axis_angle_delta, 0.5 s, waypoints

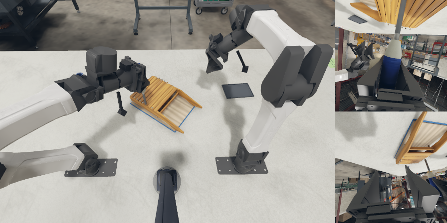R 448 -198 937, 20 62 -76, -96 29 -1, 70. L 330 84 964, 71 -58 -39, 63 77 0, 37. Camera -90 -1 1392, 55 -1 -84, -2 -100 0

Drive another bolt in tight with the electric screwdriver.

right position: 0.0 0.1 0.0; rotation: -0.87 -0.10 -0.49 0.3
left position: 0.2 0.0 -0.4; rotation: -0.51 -0.59 -0.63 0.1; gripper: 2.7
